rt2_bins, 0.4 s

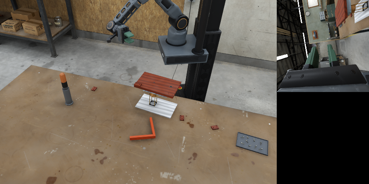R 425 285 290, -52 86 0, 0 0 -100, 27. Base. Camera 516 1592 979, -8 -76 -65, -99 11 0

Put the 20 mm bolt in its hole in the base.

0 127 129 128 128 128 128 181 70 128 128
